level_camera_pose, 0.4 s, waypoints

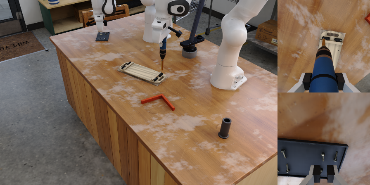R -313 882 1975, 2 100 0, -10 0 100, 10. L 124 684 1366, 2 100 -2, -46 0 -89, 37. Camera 917, -1 60 80, 100 2 0
R422720744502600500490500600010 L531671591502600498454500411037

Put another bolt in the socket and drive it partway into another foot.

R422721744502600500491500600010 L531671591502600498454499411000
